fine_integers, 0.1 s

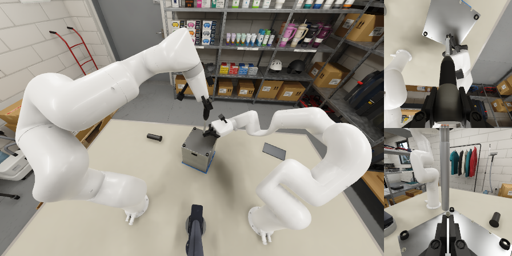R 407 -24 1012, -50 87 -3, 87 50 0, 3. L 394 -7 1231, 6 -42 -91, 99 14 0, 34. Camera -81 9 1568, 68 8 -73, 11 -99 0
40745,-2394,101171,-8331,-14398,-8051,265,39423,-718,123107,18257,21010,-4035,3365

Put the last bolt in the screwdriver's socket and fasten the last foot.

40724,-2383,101180,-8326,-14401,-8048,338,39324,-721,122609,18255,20996,-4017,1977
